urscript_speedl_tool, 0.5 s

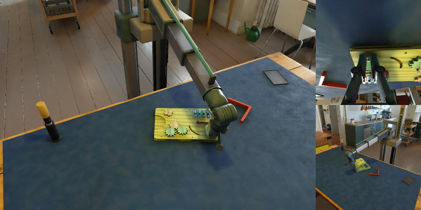R 246 825 695, 2 94 35, -100 0 3, 9. Base. Camera 872, 0 67 74, 100 0 0

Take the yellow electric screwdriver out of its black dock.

speedl(in_tool([-0.039, 0.034, -0.109, 0.07, 0.02, 0.18]), a=5)
rq_move(218)
set_base([0.000, 0.000, 0.000])
